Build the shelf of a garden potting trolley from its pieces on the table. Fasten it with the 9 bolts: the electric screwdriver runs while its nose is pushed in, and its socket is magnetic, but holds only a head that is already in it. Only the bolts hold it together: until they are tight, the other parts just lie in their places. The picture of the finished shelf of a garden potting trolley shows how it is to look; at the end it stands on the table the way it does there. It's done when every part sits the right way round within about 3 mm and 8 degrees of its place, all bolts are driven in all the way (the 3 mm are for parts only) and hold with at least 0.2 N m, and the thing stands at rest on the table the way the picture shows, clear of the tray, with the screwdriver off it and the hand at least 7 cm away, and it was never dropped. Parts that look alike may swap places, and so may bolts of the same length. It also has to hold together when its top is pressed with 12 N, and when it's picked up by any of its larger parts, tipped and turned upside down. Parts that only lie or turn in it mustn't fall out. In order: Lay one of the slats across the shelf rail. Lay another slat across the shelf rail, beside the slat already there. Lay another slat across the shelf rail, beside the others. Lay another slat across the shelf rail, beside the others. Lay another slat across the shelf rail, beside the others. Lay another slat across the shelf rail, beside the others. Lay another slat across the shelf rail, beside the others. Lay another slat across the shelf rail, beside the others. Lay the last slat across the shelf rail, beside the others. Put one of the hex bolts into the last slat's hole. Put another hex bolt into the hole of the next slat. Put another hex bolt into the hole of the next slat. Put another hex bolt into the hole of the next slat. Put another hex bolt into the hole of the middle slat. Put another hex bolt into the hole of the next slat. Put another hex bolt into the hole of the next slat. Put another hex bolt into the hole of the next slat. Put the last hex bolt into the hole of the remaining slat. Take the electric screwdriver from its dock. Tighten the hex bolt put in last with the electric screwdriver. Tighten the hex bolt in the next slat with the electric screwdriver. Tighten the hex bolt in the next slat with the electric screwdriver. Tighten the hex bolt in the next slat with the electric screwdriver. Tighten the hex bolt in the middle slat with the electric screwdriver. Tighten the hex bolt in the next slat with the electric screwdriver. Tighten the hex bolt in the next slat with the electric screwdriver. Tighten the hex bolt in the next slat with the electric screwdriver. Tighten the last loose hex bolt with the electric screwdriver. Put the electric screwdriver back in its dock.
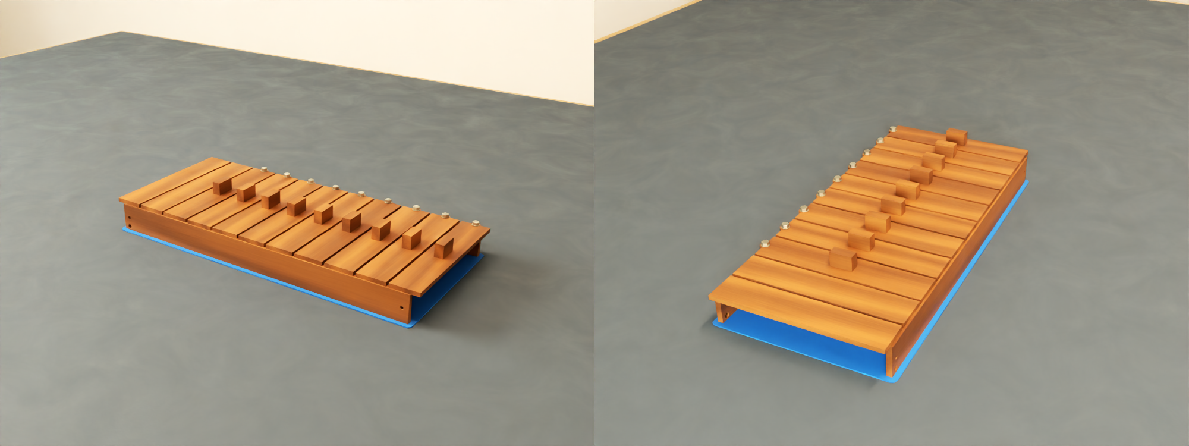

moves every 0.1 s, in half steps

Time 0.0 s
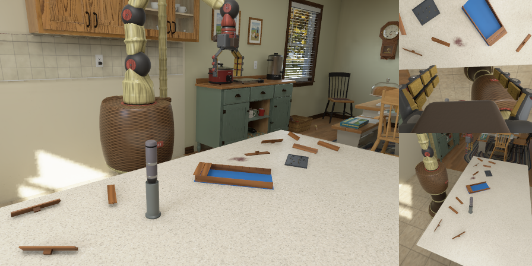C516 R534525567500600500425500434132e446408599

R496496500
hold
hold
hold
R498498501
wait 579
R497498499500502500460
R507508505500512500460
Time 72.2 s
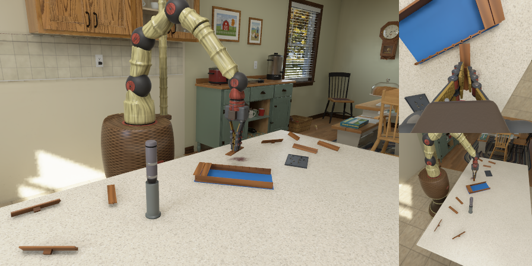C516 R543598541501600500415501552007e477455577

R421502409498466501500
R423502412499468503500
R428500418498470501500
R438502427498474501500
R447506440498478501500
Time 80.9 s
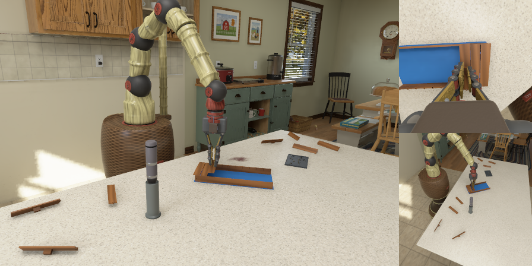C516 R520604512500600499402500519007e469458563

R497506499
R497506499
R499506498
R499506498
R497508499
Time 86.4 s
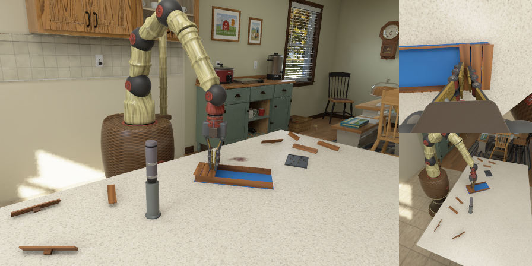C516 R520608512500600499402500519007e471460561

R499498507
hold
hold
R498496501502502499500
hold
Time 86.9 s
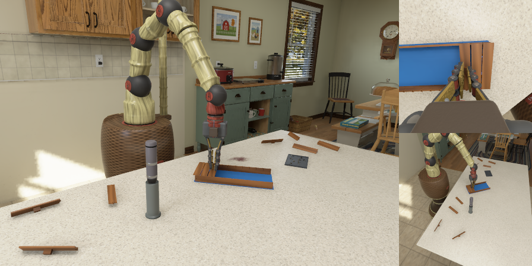C516 R520608513500600499402500519007e471460562

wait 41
R496498502500498500500
hold
hold
hold
hold
hold
hold
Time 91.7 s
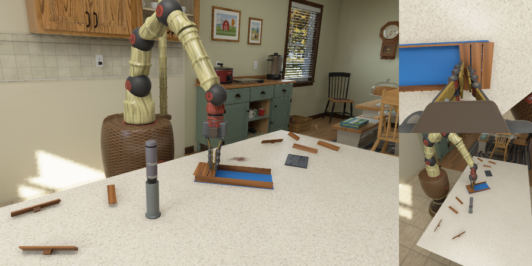C516 R520608513500600499402500519007e471460562

hold
hold
hold
hold
hold
hold
hold
hold
hold
hold
hold
hold
hold
hold
hold
hold
hold
hold
hold
hold
hold
hold
hold
hold
hold
hold
hold
hold
hold
hold
hold
hold
hold
hold
hold
hold
hold
R499496498
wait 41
R496498502499502498507
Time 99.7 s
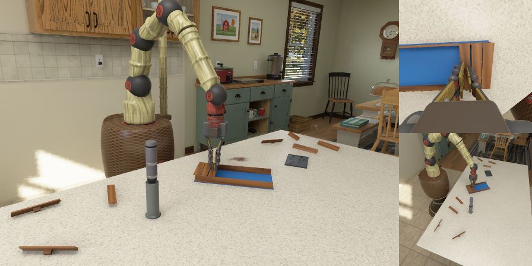C516 R520608513500600500402500519007e471460562

hold
R496496502500500500500
hold
R499498498
hold
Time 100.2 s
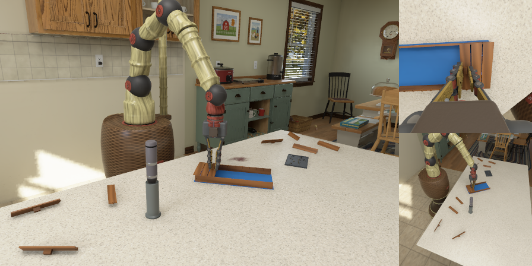C516 R520608513500600499402500519014e471460562

hold
hold
hold
hold
R498496501
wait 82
R498486501
R496470500500502500500
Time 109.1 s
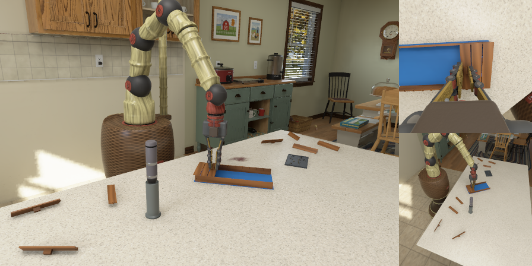C516 R520607513500600499402500519014e471460562

R478458494500516500500
R455456484500536500524
R434464474500552500500
R424474468500558500500
R419486469500560500500
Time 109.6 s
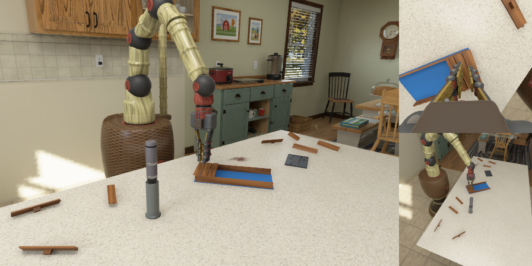C516 R507599508501600499415501553015e462454564

R419492469500560500500
R418494470501560502500
R418496470501558502500
R419496469499558503500
R419498471499560503500
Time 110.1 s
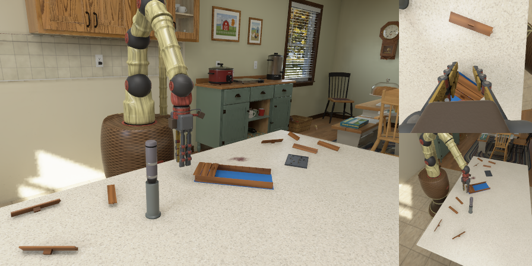C516 R489598500501600500449500586038e452452562

R420498470499560503500
R420498470500560500500
R421498468500558500500
R421498468499558503500
R421498468499560503500
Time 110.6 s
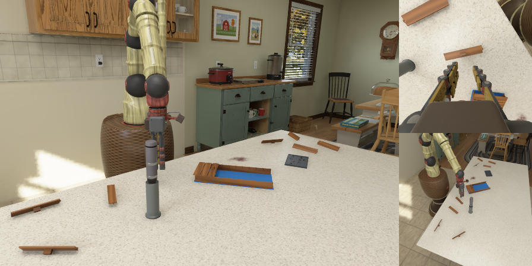C516 R469598492501600500499500600038e444452558

R423496467499560503500
R424496464499560503500
R424498461499558503500
R425498459498558501500
R426496456498558501500
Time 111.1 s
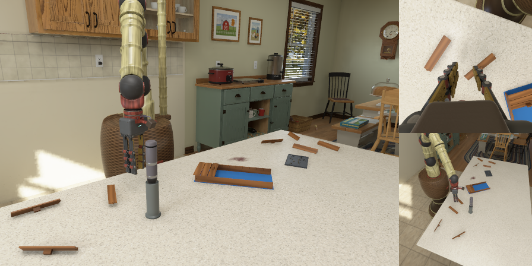C516 R448599481501600500555499584038e436453553

R429496448499560503500
R432498441499560503500
R441510441499556503500
R451524447498552501500
R466538462498544501500
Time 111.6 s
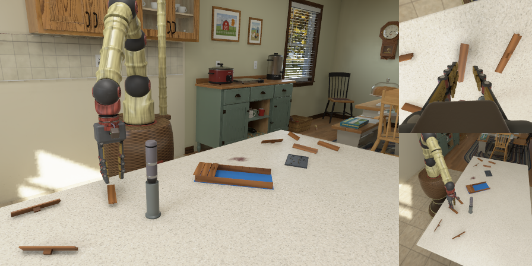C516 R432602467501600501588499547038e429459543

R480546479498534501500
R492536493498522501500
R498520501498512501500
R501508502
R501506502
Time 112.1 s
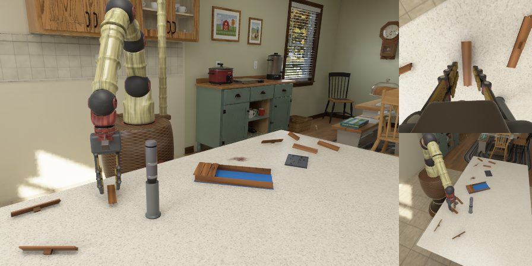C516 R430609465500600500594499534038e428464537

R501504502
hold
R499498503
R499498503
hold
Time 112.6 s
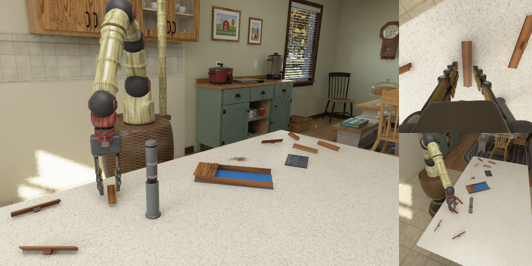C516 R430610465500600500594500534038e428465537

hold
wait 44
R503502505
R505510513
R506516515
R504516507499502503500
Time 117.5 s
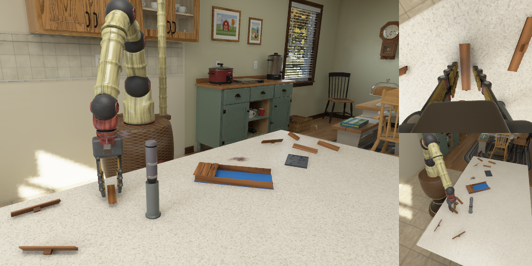C516 R431613466500600500594500535038e428465536

R498512501
R493504499
R488496499
R490490499
R491490500
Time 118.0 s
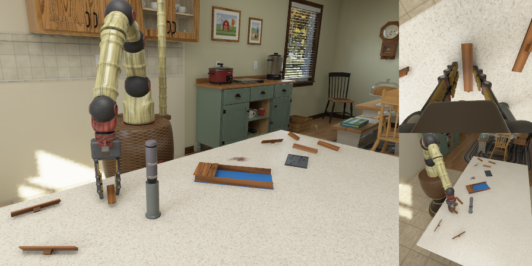C516 R429614466499600500594501534038e428466535

R491490500
R490492499
R490492499
R492494507
R495496521
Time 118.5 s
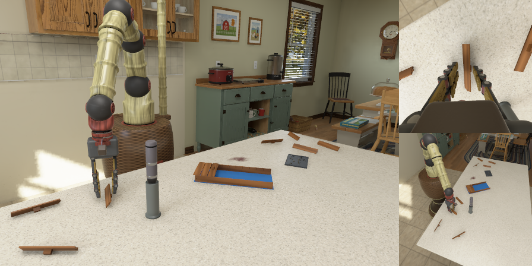C516 R427613466499600500594501534038e427466536

R495498532
R493498538
R494498531
R495500521
R498500513
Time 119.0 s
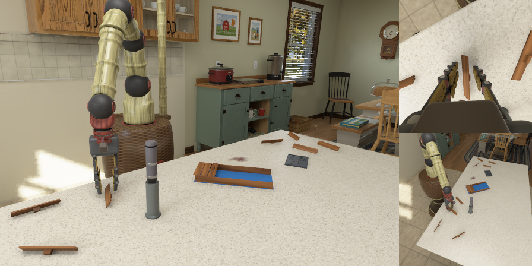C516 R426614472499600500594501534038e426463539

R499500510
R499498510
hold
hold
R499496503
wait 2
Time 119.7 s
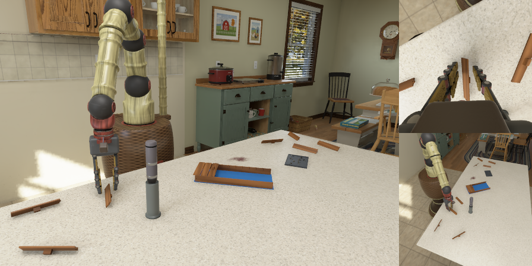C516 R425614474499600500594501534038e426463540

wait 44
R501496502499500498490
R502498504
R502500504
R502502504
hold
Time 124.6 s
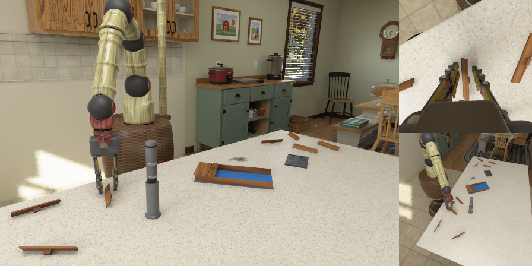C516 R426615474500600500594500534029e426463540

hold
R499496503498498501472
hold
R500496504500500500500
hold
